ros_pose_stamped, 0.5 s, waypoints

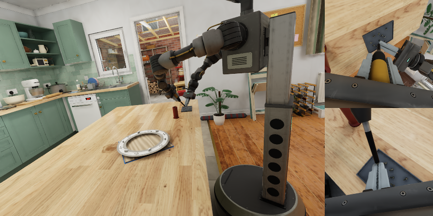R 559 -77 46, 11 60 -79, 98 -18 0, 2. L 576 16 136, -12 -64 -76, 5 -76 64, 30. Base. Camera -186 1061 440, 65 -71 -28, -76 -63 -15
right_pose: {position: {x: 0.5591, y: -0.0770, z: 0.0459}, orientation: {x: -0.727, y: -0.607, z: -0.247, w: 0.204}}
right_gripper: {position: 0.0017}
left_pose: {position: {x: 0.5758, y: 0.0156, z: 0.1360}, orientation: {x: 0.937, y: 0.001, z: -0.063, w: 0.344}}
left_gripper: {position: 0.0302}
base: {forward: 0.0000, left: 0.0000, turn_left: 0.000}

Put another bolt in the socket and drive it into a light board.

right_pose: {position: {x: 0.5597, y: -0.0748, z: 0.0484}, orientation: {x: -0.725, y: -0.607, z: -0.251, w: 0.207}}
right_gripper: {position: 0.0000}
left_pose: {position: {x: 0.5786, y: 0.0339, z: 0.1403}, orientation: {x: 0.922, y: 0.000, z: -0.067, w: 0.382}}
left_gripper: {position: 0.0013}
